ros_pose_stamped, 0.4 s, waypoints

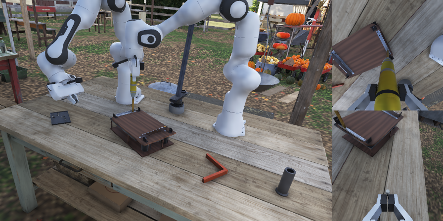R 505 -356 152, 0 72 -70, 97 17 17, 2. L 303 -138 275, 0 1 -100, -75 -66 -1, 34. Camera 1263 511 648, -82 -38 -43, -45 89 8
right_pose: {position: {x: 0.5048, y: -0.3556, z: 0.1520}, orientation: {x: -0.568, y: -0.725, z: -0.307, w: 0.240}}
right_gripper: {position: 0.0017}
left_pose: {position: {x: 0.3028, y: -0.1380, z: 0.2755}, orientation: {x: -0.911, y: 0.412, z: 0.001, w: 0.005}}
left_gripper: {position: 0.0338}

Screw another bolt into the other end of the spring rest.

right_pose: {position: {x: 0.4628, y: -0.3136, z: 0.1623}, orientation: {x: -0.566, y: -0.606, z: -0.404, w: 0.386}}
right_gripper: {position: 0.0001}
left_pose: {position: {x: 0.3026, y: -0.1375, z: 0.2717}, orientation: {x: -0.911, y: 0.412, z: 0.001, w: 0.005}}
left_gripper: {position: 0.0000}
